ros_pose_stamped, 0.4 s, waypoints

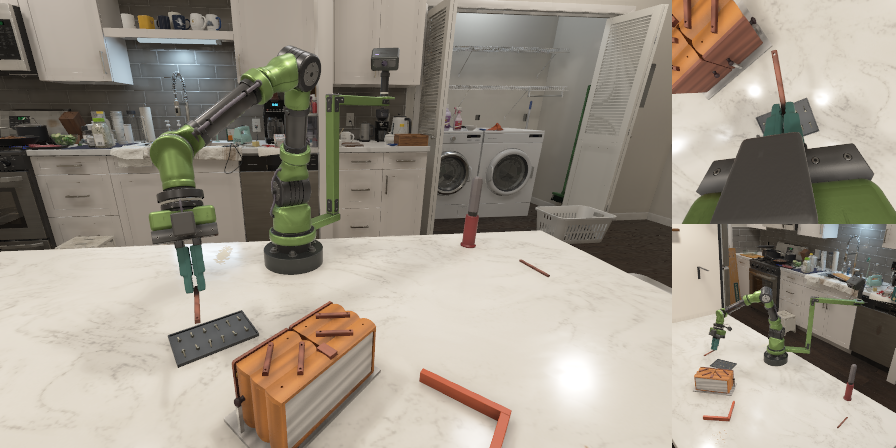R 164 -377 151, 34 -16 -93, -48 -88 -3, 7. Camera 634 -599 417, -59 74 -33, 78 62 0
pose: {position: {x: 0.1640, y: -0.3765, z: 0.1506}, orientation: {x: 0.950, y: -0.244, z: 0.190, w: 0.035}}
gripper: {position: 0.0068}

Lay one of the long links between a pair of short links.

pose: {position: {x: 0.2513, y: -0.3443, z: 0.1532}, orientation: {x: 0.981, y: -0.013, z: 0.194, w: -0.008}}
gripper: {position: 0.0000}
